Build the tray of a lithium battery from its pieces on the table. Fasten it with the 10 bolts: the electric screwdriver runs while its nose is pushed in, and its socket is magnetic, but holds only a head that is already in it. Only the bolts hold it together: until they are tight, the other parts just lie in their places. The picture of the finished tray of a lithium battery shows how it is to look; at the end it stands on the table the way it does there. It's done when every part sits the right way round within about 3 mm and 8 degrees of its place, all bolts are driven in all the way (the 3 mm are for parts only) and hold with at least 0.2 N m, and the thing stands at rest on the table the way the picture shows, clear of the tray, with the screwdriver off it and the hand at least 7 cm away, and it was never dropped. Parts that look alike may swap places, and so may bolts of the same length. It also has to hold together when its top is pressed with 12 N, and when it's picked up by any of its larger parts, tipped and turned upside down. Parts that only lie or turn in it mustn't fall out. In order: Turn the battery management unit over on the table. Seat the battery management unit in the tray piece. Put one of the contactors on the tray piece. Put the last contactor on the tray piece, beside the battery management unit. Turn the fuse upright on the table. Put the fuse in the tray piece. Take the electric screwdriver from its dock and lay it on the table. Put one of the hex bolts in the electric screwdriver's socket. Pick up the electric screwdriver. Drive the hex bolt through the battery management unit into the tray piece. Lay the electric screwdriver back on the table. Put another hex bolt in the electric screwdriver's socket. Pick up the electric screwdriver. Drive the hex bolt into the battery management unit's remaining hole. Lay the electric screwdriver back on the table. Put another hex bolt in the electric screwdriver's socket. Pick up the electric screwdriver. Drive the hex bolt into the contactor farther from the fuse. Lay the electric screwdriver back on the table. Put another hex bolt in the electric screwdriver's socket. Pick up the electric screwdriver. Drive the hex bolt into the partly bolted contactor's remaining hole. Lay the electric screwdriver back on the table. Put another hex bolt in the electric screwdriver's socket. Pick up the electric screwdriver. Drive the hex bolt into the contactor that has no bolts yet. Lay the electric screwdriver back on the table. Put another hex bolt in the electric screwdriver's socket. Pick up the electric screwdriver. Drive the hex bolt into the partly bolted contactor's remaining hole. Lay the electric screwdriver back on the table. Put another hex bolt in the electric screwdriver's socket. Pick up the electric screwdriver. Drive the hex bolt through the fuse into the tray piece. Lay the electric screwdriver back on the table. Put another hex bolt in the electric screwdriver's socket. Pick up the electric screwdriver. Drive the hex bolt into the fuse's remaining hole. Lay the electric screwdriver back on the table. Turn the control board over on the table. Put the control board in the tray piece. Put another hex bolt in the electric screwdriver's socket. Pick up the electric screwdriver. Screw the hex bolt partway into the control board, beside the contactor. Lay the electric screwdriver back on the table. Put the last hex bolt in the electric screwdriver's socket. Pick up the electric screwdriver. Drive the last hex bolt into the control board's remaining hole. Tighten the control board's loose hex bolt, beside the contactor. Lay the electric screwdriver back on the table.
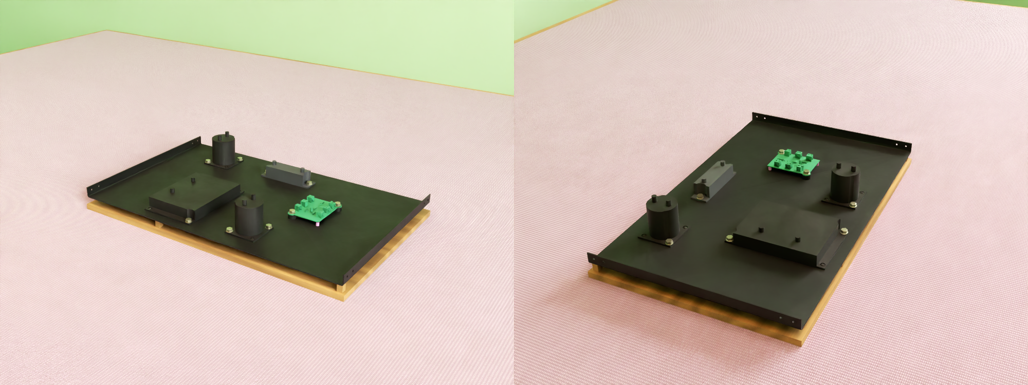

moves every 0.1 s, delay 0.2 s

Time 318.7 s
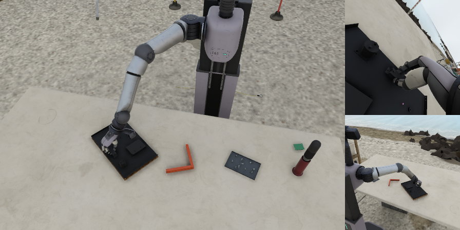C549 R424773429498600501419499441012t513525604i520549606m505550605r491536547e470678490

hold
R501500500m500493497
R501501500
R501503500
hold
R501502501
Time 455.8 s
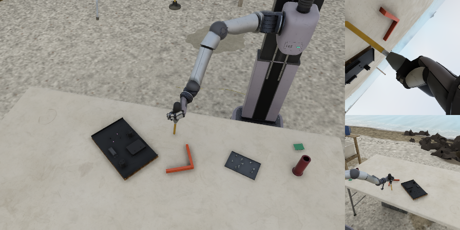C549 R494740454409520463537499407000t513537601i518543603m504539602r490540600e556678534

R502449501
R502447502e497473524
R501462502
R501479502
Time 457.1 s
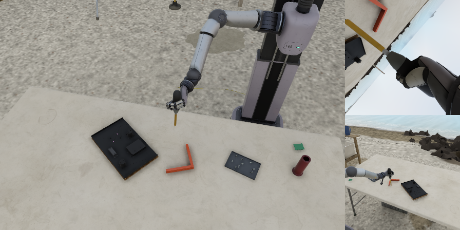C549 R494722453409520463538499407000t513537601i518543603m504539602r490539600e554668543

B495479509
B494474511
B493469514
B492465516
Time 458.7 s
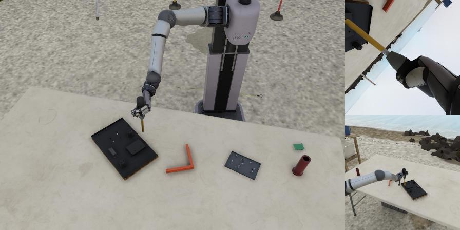C549 R452722442421520442559499420000t513537601i518543603m504539602r490539600e488668543

B485429533
B485428533
B485428533
R501498501 B485428533
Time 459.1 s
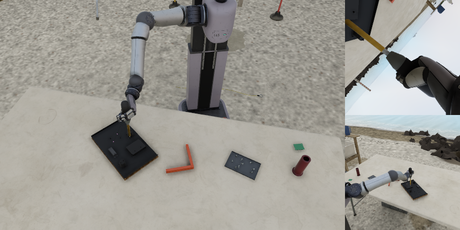C549 R436722434427520434567499426000t513537601i518543603m504539602r490539600e462668539

B485429532
B485430531
B486431531
B486432531
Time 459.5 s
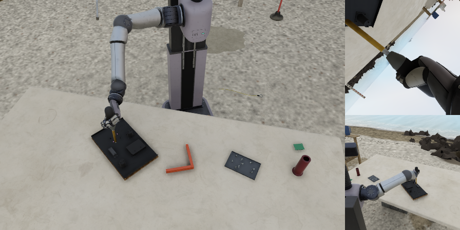C549 R421722425434520427574499433000t513537601i518543603m504539602r490539600e437668532

B486435530
B486437529
B487440527
B488443526
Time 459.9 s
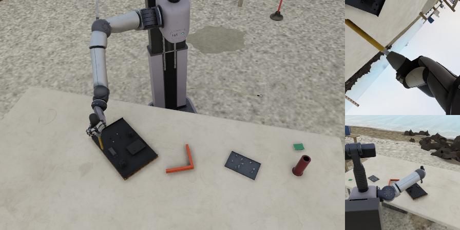C549 R410722416441520422579499439000t513537601i518543603m504539602r490539600e419668525

B489446525
B489449523
B489453521
Ri498482491 B490458519
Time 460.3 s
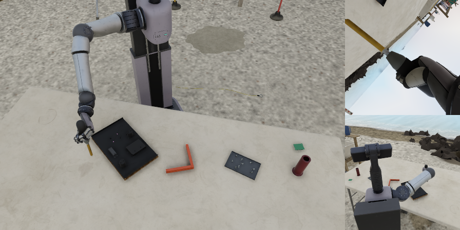C549 R398722406448520417584499446000t513537601i518543603m504539602r490539600e396668514

B492462518
B493466516
B493471513
B494476511
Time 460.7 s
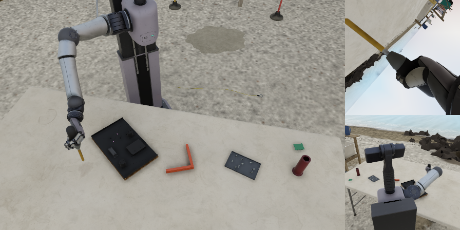C549 R392722399452520414587499451000t513537601i518543603m504539602r490539600e383667506

B495480509
B497485507
Rt503524488 B498490504
B499496502
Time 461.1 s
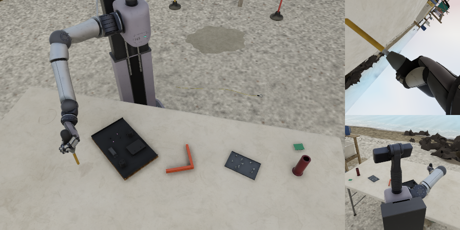C549 R388722396455520413589499454000t513537601i518543603m504539602r490539600e377667502

Ri498482490
hold
Rt503524487
hold
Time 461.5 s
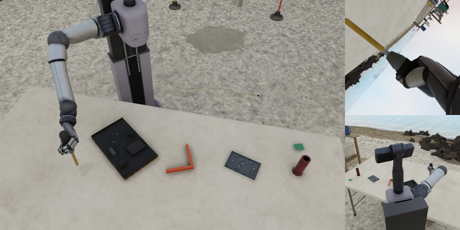C549 R388722395455520413589499454000t513536602i518543603m504539602r490539600e376667502

hold
hold
hold
hold
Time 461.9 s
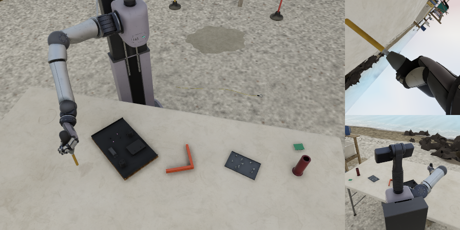C549 R388722395455520413589499454000t513537601i518543603m504539602r490539600e376668502

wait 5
R505498503
R520498507501497499500
R537498512501495499500t503523488
R550497518502493499500
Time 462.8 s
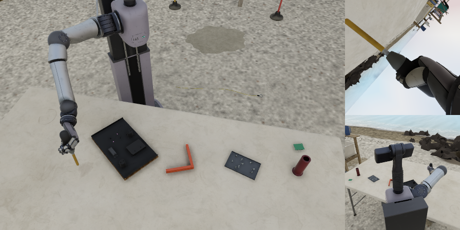C549 R390722396456520413589499455000t513537601i518543603m504539602r490539600e376667502

R555498522502493499500
R554499523502492498500e510489498
R553501523502492498500
R554501523502492498500
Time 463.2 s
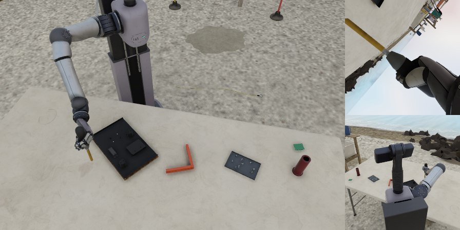C549 R408723402463522410593499462000t513537602i518543603m504539602r490539600e381662501

R556501523502493499500e519492494
R558499524502493499500
R558497524502492499500
R557497525502492498500
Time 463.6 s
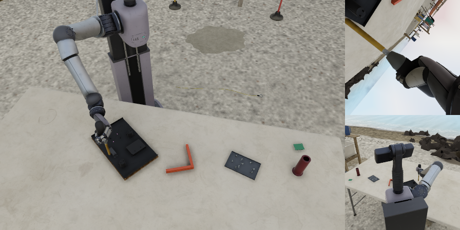C549 R427724409472524407595498470000t513537602i518543603m504539602r490539600e387659499

R551498524502493498500
R534500517502495499500e514497496
R517499509
hold
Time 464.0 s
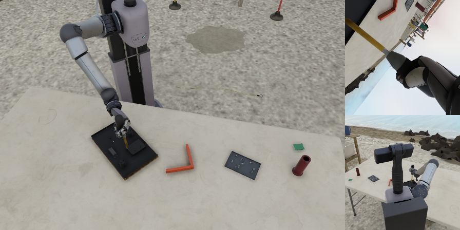C549 R445723416480527406598496478000t513537602i518543603m504539602r490539600e395656497

hold
hold
hold
hold
